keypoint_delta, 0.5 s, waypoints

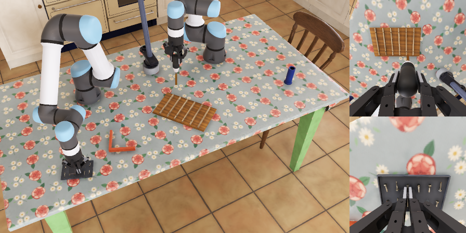R -474 1362 931, 0 100 -1, -99 0 -11, 2. L -8 1082 1403, 0 100 0, -89 0 45, 36. Camera 2151, -1 73 68, 100 1 0

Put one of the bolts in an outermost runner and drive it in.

R527436520499499487508499483 L499499500510500496494500504
